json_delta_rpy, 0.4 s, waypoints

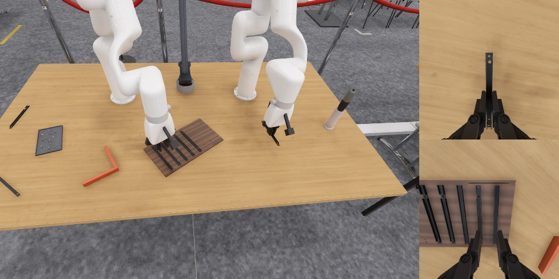R 461 -108 844, 0 0 -100, 56 -83 0, 26. L 405 361 837, 0 0 -100, 21 -98 0, 9. Camera 1005 -18 1514, -63 11 -77, 11 99 6

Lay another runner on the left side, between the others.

{"right": {"position": {"x": 61.8, "y": -137.4, "z": 9.5}, "rotation": {"roll": 0.1, "pitch": 0.1, "yaw": 1.8}}, "left": {"position": {"x": -13.2, "y": -44.2, "z": 8.5}, "rotation": {"roll": -0.6, "pitch": -0.1, "yaw": -26.1}, "grip": 0.00}}
